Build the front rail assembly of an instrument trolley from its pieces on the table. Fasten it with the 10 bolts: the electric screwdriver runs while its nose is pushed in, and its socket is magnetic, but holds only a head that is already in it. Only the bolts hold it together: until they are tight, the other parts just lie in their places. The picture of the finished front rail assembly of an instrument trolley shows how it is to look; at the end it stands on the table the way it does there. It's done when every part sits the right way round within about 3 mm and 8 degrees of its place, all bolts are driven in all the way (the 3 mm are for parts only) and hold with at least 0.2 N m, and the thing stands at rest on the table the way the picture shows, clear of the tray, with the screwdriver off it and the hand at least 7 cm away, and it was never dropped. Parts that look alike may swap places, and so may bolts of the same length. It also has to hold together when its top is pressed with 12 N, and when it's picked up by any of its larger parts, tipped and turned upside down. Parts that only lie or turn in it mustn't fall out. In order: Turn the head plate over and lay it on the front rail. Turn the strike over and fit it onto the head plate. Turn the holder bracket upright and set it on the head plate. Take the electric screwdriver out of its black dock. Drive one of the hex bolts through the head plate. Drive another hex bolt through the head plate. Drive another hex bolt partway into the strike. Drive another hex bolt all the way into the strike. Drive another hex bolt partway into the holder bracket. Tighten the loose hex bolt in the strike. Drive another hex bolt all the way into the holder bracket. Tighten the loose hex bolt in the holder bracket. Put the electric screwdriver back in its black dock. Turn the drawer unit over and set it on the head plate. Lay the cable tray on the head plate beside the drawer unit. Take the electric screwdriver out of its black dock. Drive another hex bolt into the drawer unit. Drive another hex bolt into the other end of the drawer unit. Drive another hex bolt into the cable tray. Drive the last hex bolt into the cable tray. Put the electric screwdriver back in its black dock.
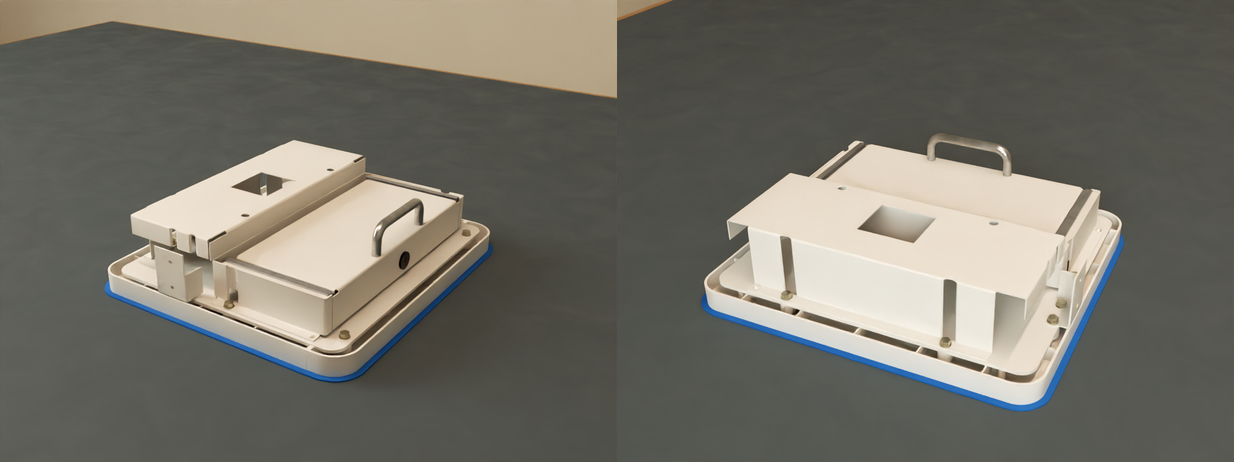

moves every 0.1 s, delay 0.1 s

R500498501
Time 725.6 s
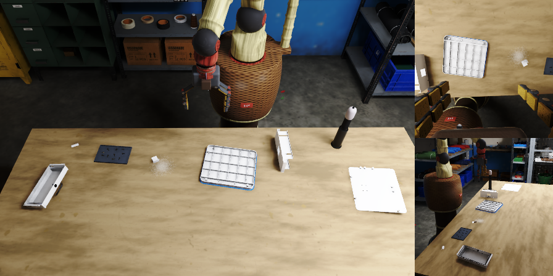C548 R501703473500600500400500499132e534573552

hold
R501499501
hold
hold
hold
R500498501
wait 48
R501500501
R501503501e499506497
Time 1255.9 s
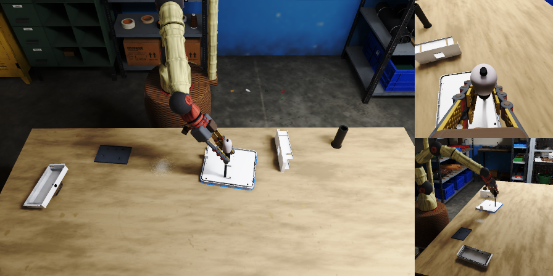C548 R521738447560577481471499404029e465639554

hold
hold
hold
hold
hold
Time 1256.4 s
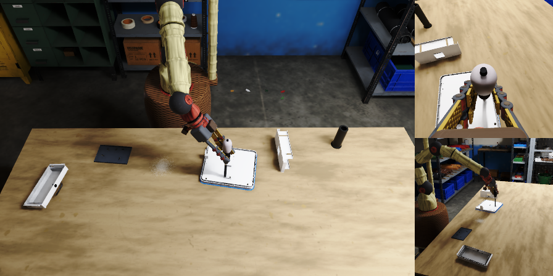C548 R521738447561577481471499404029e465639554

hold
hold
hold
R499499502
R499502502
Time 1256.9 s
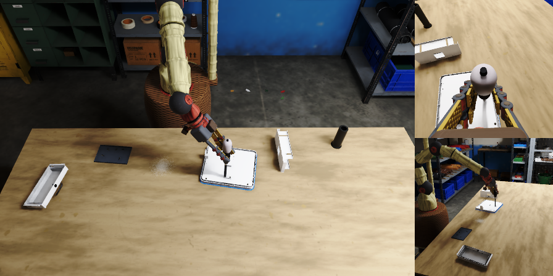C548 R521738447561577481471499404029e465639554

R499504502
R499506501
R499505501
hold
hold
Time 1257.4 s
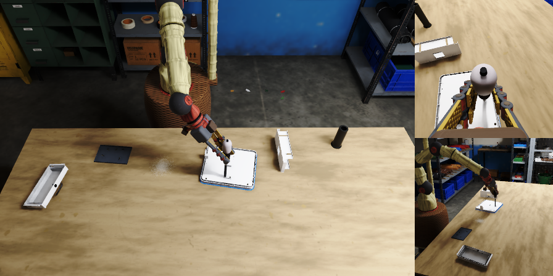C548 R521739447561577481471499404029e465639553

R499504502
hold
R499504502
hold
hold
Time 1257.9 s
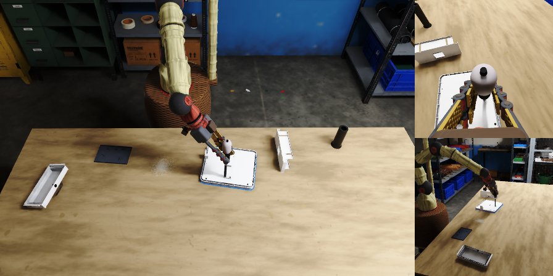C548 R521739447561577481471498404029e465639553

hold
R499504502
R499504502500500501500
hold
hold
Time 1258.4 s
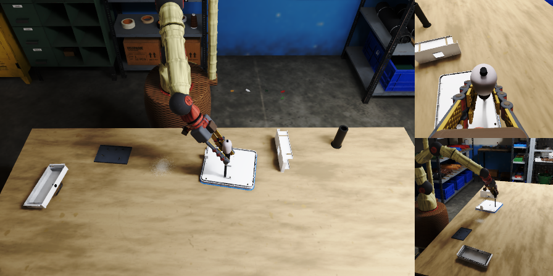C548 R521739447561577481471498404029e465639553

R499504502
hold
hold
hold
R499505502
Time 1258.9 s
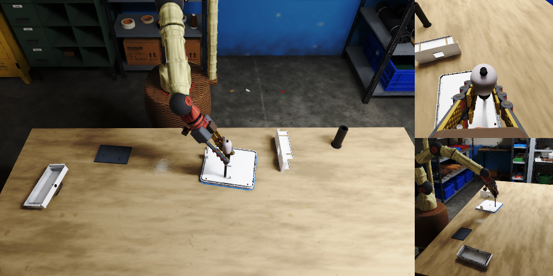C548 R521740447561577481472499404029e465639553

hold
hold
hold
R499504502
hold
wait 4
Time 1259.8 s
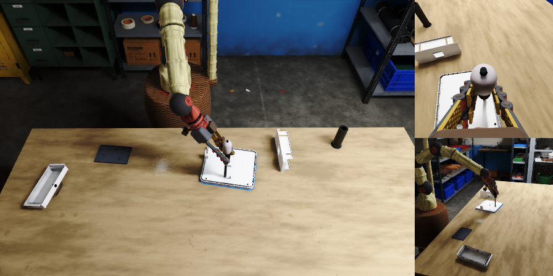C548 R521740447561577481472499404029e465639553

hold
hold
Re501493492
R498500502
R498497501
R499497502
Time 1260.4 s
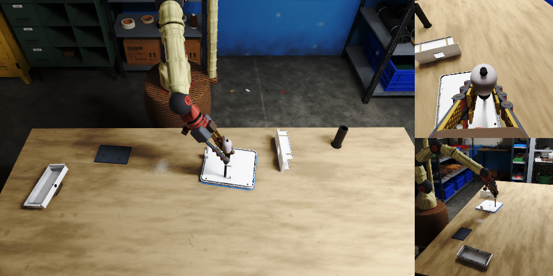C548 R521739447561577481472499404029e465637552

R499494503
R499491502
R498489502
hold
hold
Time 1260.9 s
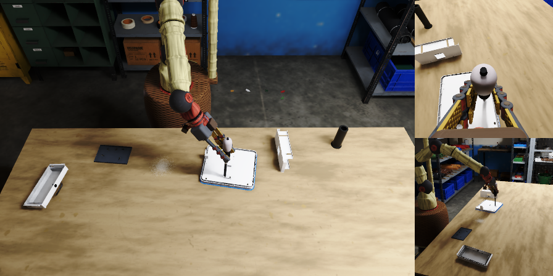C548 R521736447560578481472498404029e465636554

hold
hold
R499497501
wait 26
R498497501
R494492503
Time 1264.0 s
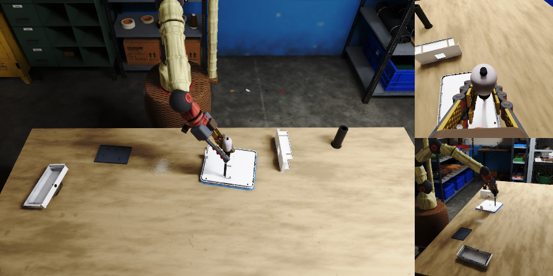C548 R521736447560578481472499404029e465636553

R487486506
R473487510
R460492514
R453497516
R450498517500501500500
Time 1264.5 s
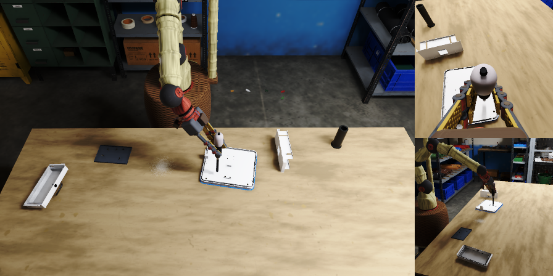C548 R511733451560577481471498404029e462634559

R449499517
R449498517
R448498518
R447497519
R447498519501501500500
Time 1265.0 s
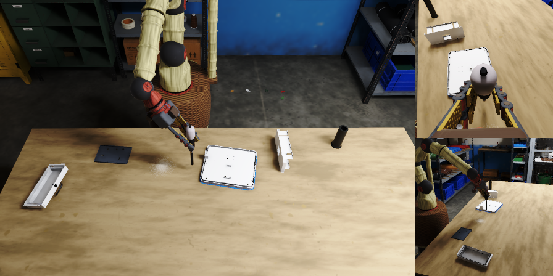C548 R484733459561577480470498404029e456632566

R449498517
R449498516
R449497516
R449498517
R450498518500501501500
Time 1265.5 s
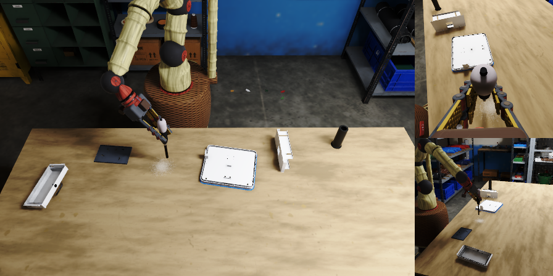C548 R456732468561577480469499405029e451632568

R450498518
R450498518
R449499517
R448499516
R448499516501501500500e479508492
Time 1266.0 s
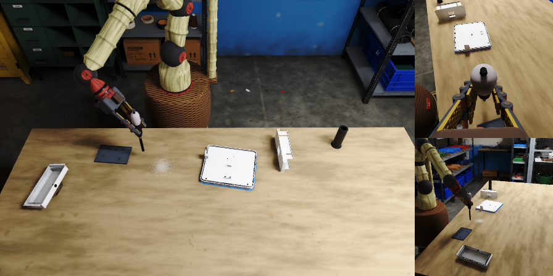C548 R430732477560577479468499405029e444632567

R450499517
R454500516
R459500513500500501500
R474508509
R490514505
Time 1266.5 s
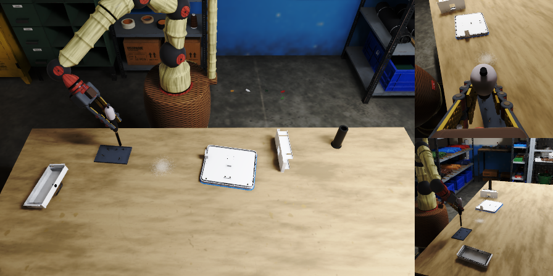C548 R404732484560577479467499405029e432635564

R500511502
hold
R500498501
hold
hold
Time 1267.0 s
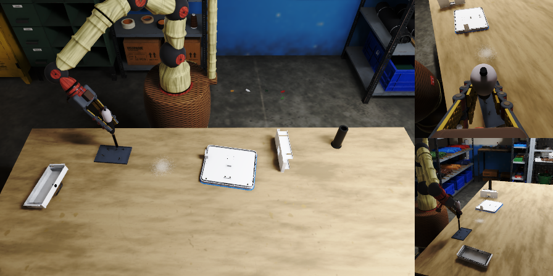C548 R401737485560577479467499405029e430637562

hold
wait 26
R500499501
R499501501
R499502502
R499503502
